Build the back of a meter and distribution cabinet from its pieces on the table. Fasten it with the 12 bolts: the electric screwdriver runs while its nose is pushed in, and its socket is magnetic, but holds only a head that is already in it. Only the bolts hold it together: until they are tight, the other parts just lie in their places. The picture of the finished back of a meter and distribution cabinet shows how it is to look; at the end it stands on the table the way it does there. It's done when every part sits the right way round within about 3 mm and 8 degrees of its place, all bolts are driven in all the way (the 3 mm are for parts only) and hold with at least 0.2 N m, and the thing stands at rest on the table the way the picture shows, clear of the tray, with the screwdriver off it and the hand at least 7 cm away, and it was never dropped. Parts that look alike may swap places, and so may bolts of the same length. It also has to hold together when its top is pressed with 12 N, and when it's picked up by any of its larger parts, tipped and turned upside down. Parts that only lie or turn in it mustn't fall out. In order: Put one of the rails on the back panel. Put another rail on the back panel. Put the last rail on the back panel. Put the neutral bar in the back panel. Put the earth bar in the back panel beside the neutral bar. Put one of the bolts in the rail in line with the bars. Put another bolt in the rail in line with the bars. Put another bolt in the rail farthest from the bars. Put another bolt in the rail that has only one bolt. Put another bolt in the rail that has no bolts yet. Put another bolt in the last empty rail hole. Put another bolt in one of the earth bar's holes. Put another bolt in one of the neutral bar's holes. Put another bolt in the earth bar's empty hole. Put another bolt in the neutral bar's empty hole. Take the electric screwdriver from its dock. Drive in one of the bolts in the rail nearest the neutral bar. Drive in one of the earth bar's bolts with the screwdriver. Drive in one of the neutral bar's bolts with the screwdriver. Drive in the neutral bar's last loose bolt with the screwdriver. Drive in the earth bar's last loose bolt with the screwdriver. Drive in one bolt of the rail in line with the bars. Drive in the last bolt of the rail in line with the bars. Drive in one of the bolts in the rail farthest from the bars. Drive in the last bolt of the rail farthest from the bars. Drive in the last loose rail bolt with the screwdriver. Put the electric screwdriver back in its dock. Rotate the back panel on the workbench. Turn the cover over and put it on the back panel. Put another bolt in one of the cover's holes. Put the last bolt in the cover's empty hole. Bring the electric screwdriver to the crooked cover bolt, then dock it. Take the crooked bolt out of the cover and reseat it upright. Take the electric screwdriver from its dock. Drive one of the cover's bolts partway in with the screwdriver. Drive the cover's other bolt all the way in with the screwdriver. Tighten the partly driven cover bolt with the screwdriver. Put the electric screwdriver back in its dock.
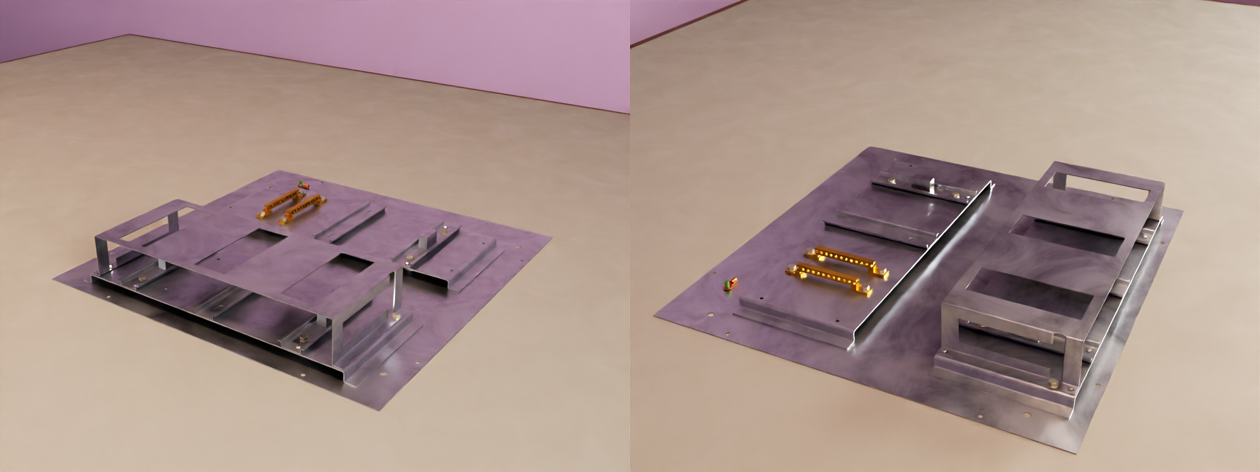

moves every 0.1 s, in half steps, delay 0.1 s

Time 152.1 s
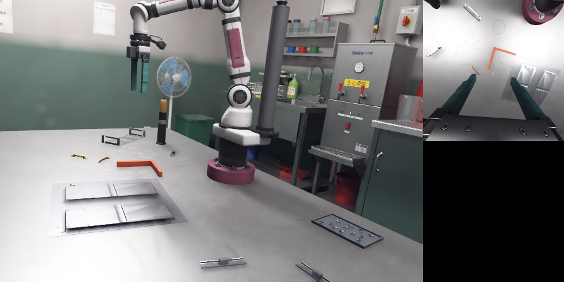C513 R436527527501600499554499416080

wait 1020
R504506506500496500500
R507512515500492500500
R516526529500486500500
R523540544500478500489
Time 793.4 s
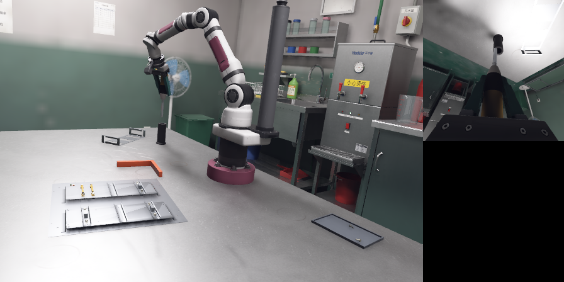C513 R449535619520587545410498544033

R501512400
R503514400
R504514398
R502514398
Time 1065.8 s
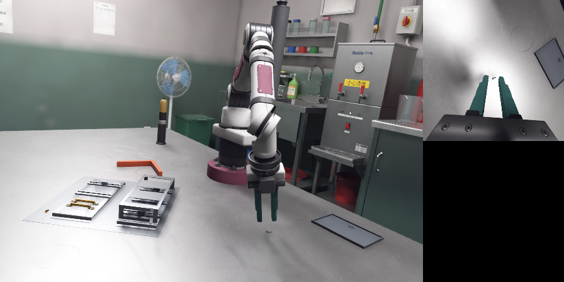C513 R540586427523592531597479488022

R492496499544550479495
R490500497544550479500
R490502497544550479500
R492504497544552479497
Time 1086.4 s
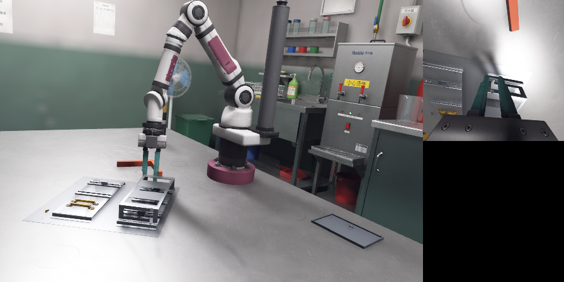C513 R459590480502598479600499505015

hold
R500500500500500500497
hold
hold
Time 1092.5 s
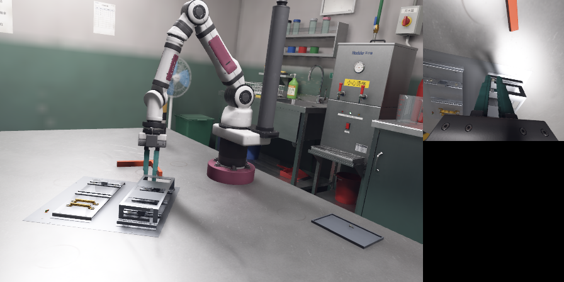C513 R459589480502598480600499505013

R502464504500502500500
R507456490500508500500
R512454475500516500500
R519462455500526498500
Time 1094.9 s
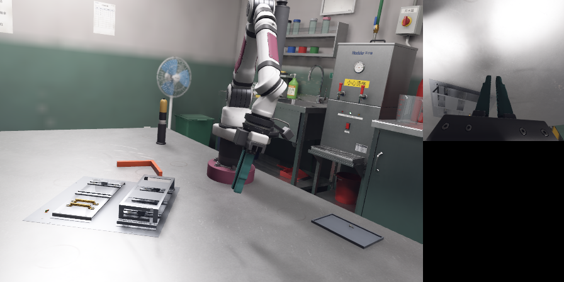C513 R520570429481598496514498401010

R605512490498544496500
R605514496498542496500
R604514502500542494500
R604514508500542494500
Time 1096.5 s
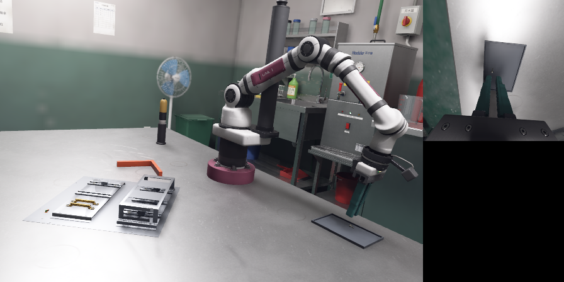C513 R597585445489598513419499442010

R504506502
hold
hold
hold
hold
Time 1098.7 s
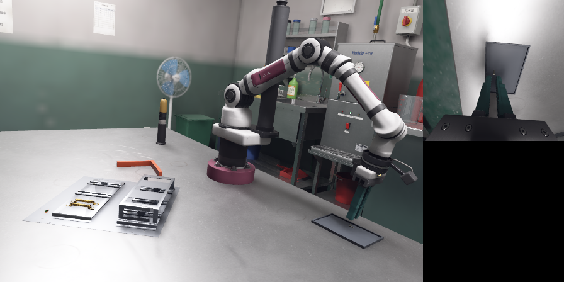C513 R597587446490599514418499443010

R498522500
R500520500
R500514500
R500508500
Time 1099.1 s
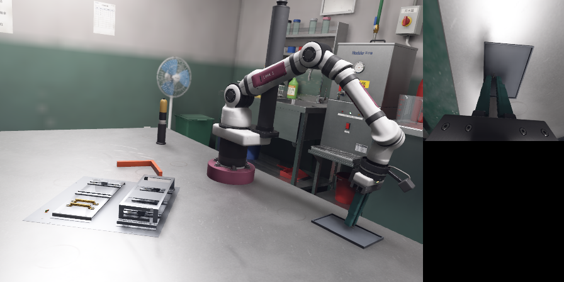C513 R597592446489598514418499443010

hold
R500502500
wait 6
R500502500500500500497
hold
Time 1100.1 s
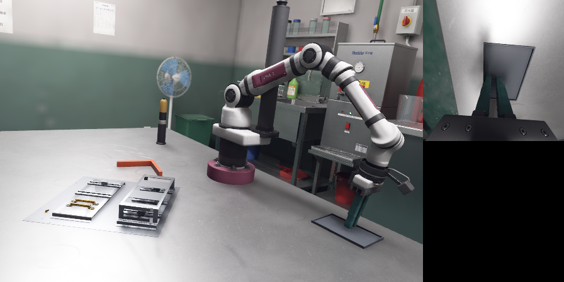C513 R597593446490599513418499443010

hold
R500502500500500500497
hold
hold
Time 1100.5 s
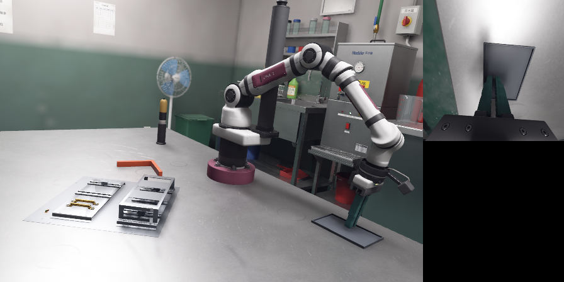C513 R597593446490599513418499443006

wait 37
R500500500
R498496500
R498490500
R498484500
R494478498500494500500
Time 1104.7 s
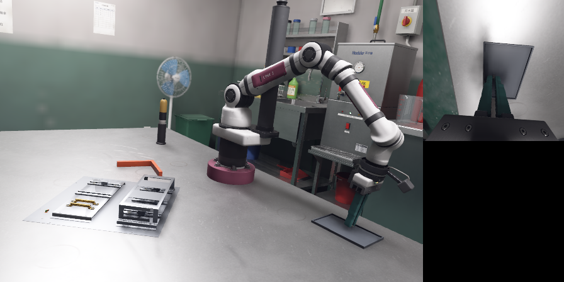C513 R597591446490599513418499443006

R483474491500488500500
R465472481500478500500
R446470472502466502500
R432476465502456502500
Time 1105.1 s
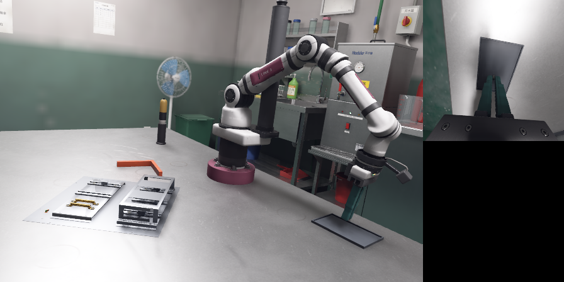C513 R591585443489599512426500432006

R423488458500450502500
R417496454498446502500
R413502453500444502500
R411508453500444502500
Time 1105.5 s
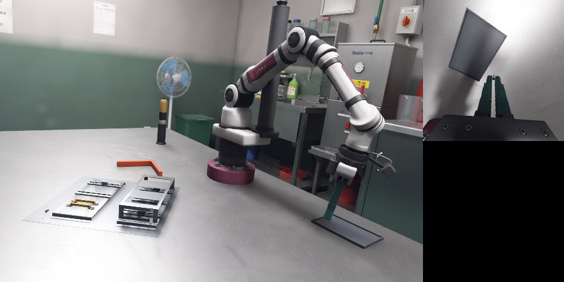C513 R574583433485599507457500410006

R413518453500444502500
R419524456500450502500
R433528463498458502500
R452530470498468502500
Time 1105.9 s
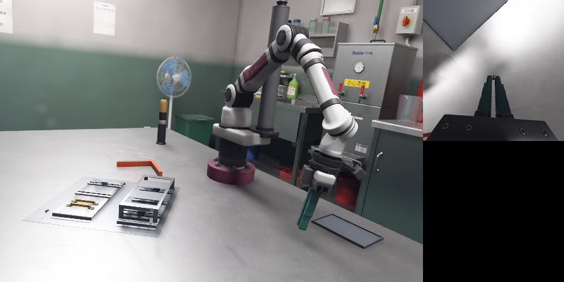C513 R556587423484599501494500400006

R471526482498478502500
R485522491500488502500
R492514497
R496510500
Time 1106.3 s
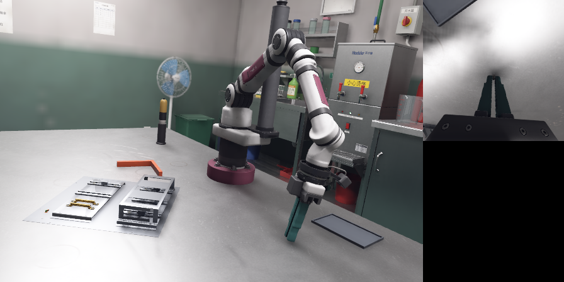C513 R550592419483599499508500400006

hold
R500502500498500500500
hold
hold
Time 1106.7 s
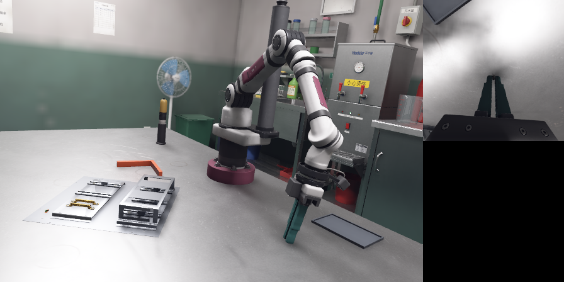C513 R550593419483599498508499400006

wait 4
R500500500500500500506
hold
hold
hold
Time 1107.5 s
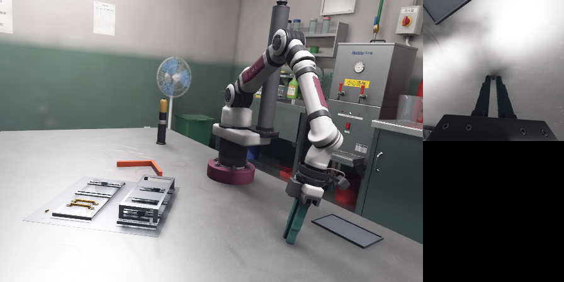C513 R550593419483599498508499400012

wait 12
R500496500
R500492500
R500488500500500498500
R498482500501500492500
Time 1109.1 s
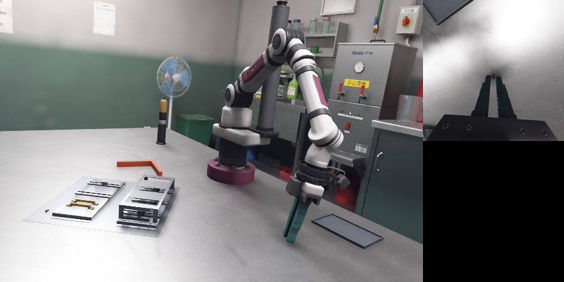C513 R550592419483599498508499400012

R498478500501500484500
R496480500504500472500
R494480500505500462500
R492482499505500454500
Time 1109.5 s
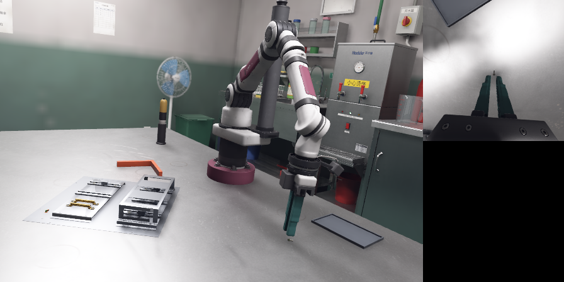C513 R549588419499600500508500400012

R490486499506500448503
R490490497506500446500
R492492497506500442500
R492496499507500438497
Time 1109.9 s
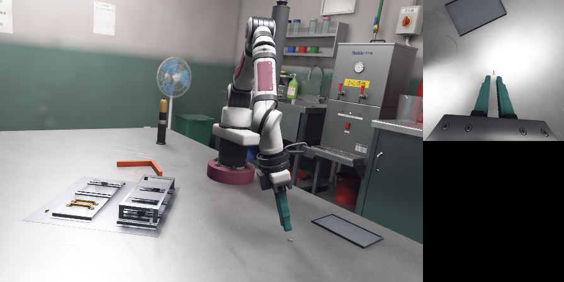C513 R548586419537593504508501400015

R492498499507498436500
R490504499505498434500
R488510499505500434500
R492514501504500442500
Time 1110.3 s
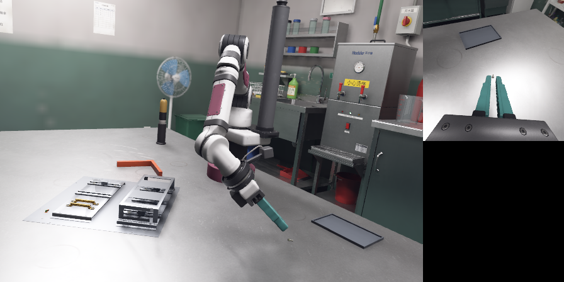C513 R546586418576564507508501400010

R498518504503500454500
R502516504502500470500
R504512502501500484500
R506510502
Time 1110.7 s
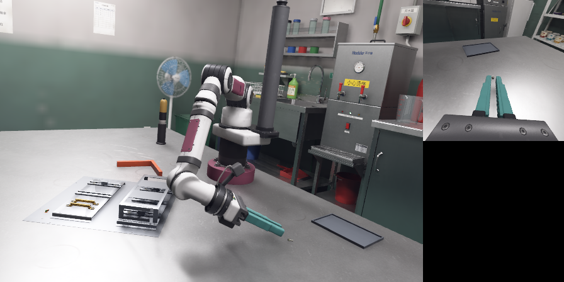C513 R546589419591540508509501400010

hold
hold
hold
hold
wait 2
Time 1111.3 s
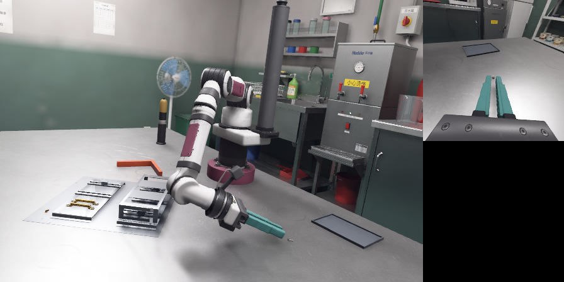C513 R547590419592537508509501400010

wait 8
R504502500
R506504500
R510508501500500498500
R516510501
R518510501
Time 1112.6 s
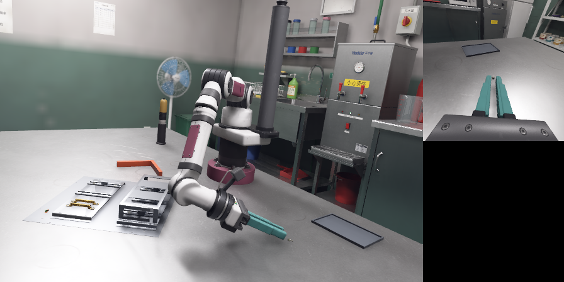C513 R548591419593537508509501400010

R516510501
R512510501
R508506501502500500500
R506502500
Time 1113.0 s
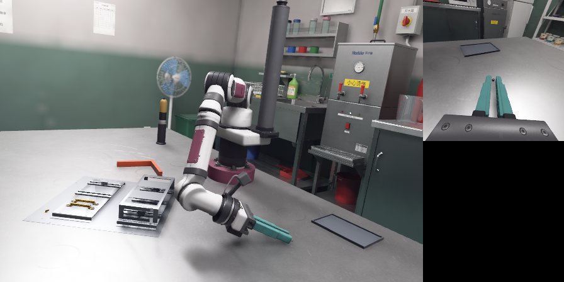C513 R552593419593537509509501400010

hold
R504502500
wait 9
R502500500
R500498500
hold
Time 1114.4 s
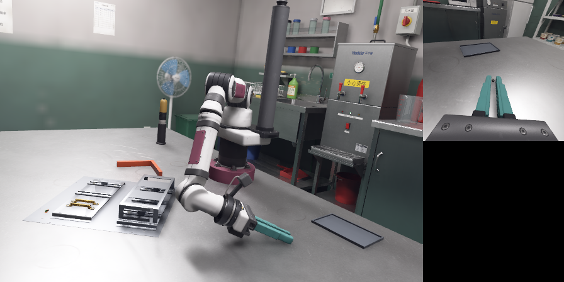C513 R552594419593537509509502400010

R500500500
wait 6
R500498500
hold
hold
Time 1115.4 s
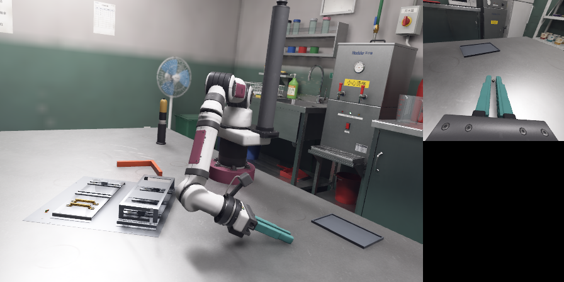C513 R552593419593537509509502400010

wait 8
R500500500500500500490
hold
hold
hold
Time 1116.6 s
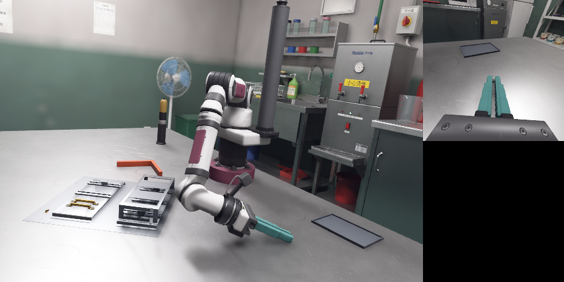C513 R552593419593537509509502400005

hold
hold
hold
hold
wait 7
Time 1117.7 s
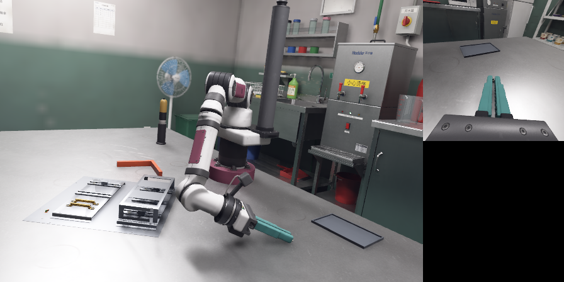C513 R552593419593537509509502400005

hold
hold
hold
hold
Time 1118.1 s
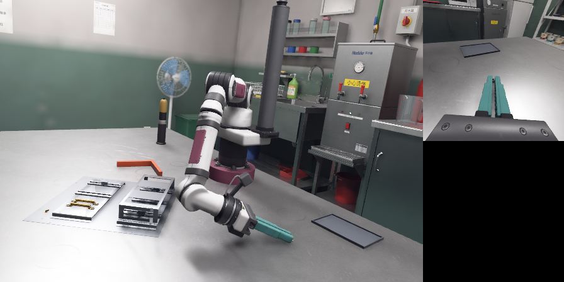C513 R552593419593537509509502400005

hold
hold
hold
R500496500
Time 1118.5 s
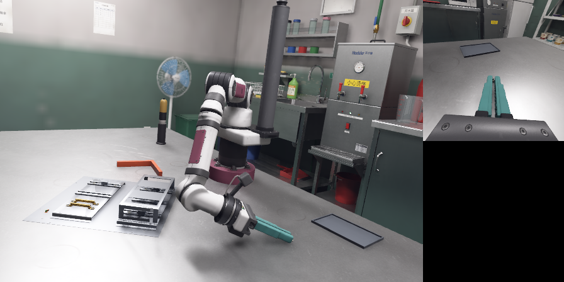C513 R552593419593537509509502400005

R498492500
R496484500
R492476499504500500500
R478472500512502507500
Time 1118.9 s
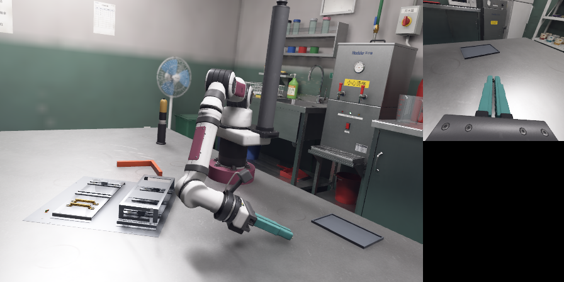C513 R552591419593537509508502400004

R462470503519502515500
R442474500530504524500
R424480498542508533500
R410484499547514542500
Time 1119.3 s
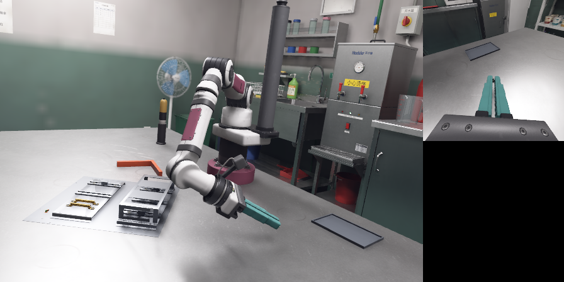C513 R541585420587547514504521402004

R404488501549520548500
R404490501546524552500
R404490501542528553500
R406490499536532555500
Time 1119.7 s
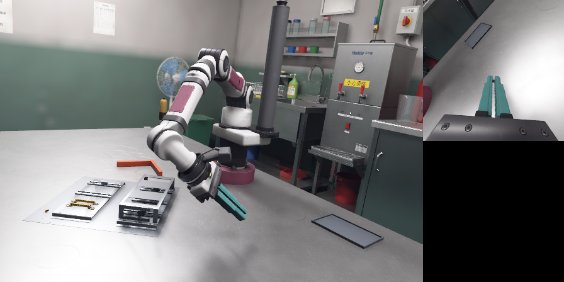C513 R520581421569569522476550417004

R408490495532534555500
R408494495528538554500
R408498495522540554500
R408496495516544555500
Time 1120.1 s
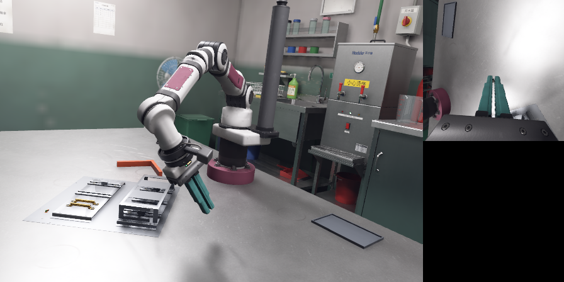C513 R500579421545586524436550442004

R408492493512546555500
R408492493508548553500
R410496493504548552500
R426506495501542544500
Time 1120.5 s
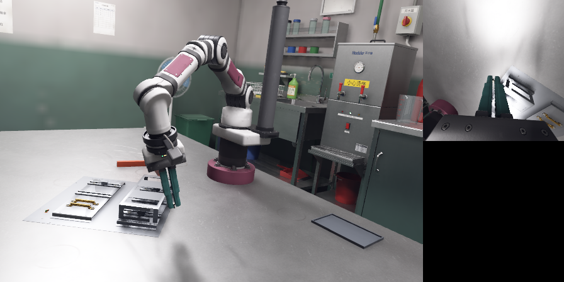C513 R481577420517596522406522473004

R444518498499532536500
R466530501500520524500
R484538503499510512500
R494534502
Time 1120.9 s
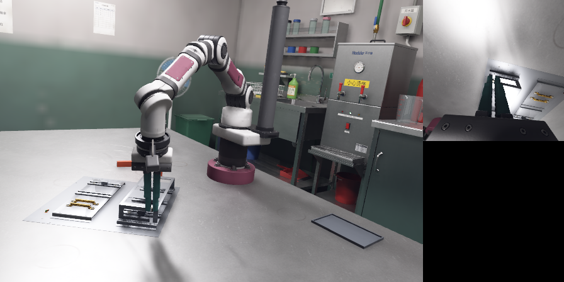C513 R471582420500598521400501494004

R498524500
R500516502500500502500
R502508502
R502502502
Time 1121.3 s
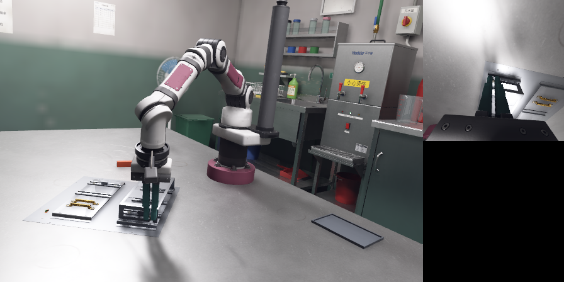C513 R471587421498598520400499495004

hold
hold
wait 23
R498502500
R498504502
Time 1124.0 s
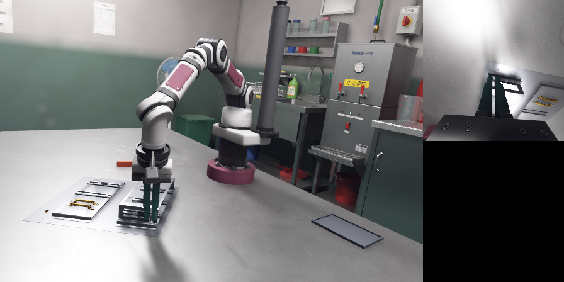C513 R471587421498598520400499495004

R500506502
R500508502498502500500
R500508504
R500506502
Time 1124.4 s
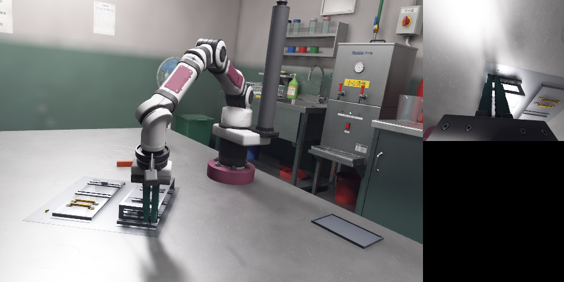C513 R471588421498598520400499496004

R502504500
R500504500
hold
hold
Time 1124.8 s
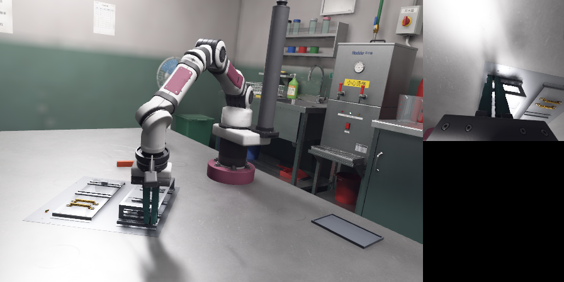C513 R471589421498598519400499496004

hold
hold
hold
hold
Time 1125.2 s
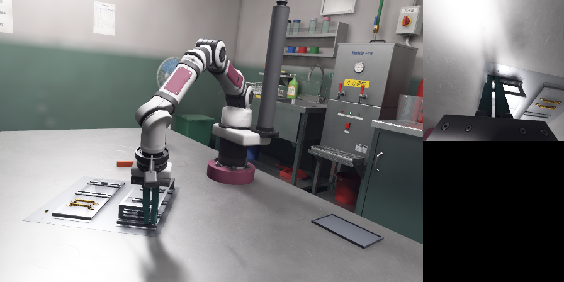C513 R471589421498598519400499496004

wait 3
R500502500
R500504500
R500504500
R500504498
R500504498
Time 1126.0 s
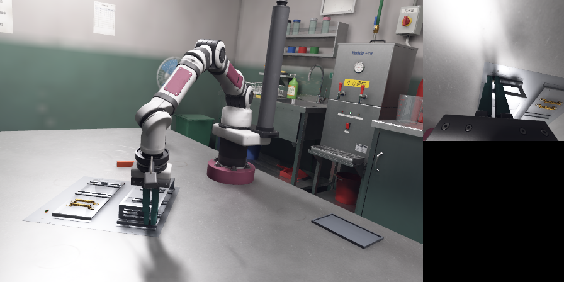C513 R471590421498598519400499496004

hold
R502504500
hold
R502504502
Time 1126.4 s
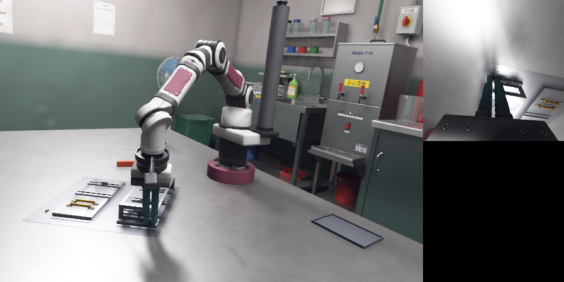C513 R471590421498598520400499496004

hold
hold
R498504500
hold
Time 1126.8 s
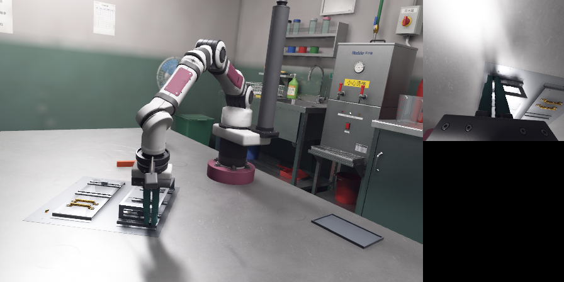C513 R471590421498598519400499496004

hold
hold
R500504500
hold
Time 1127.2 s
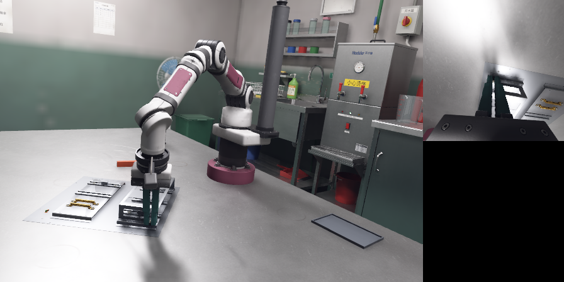C513 R471590421499598520400500496004

hold
hold
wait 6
R500504498
hold
